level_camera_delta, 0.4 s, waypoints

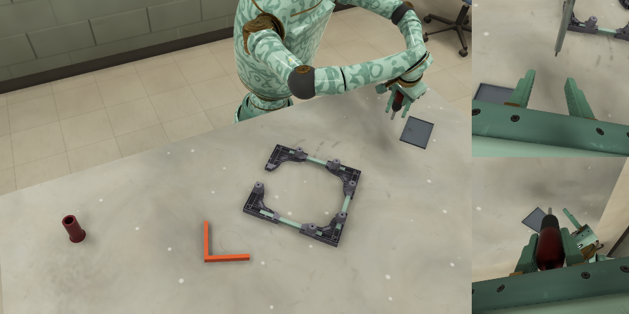R 517 822 971, 21 91 37, -57 -19 80, 32. L 575 974 1073, -38 61 -69, -87 2 49, 46. Base. Camera 1086, 0 75 66, 100 0 0

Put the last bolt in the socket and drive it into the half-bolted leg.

R452495446489478496468 L524505512503530463500 B500500500
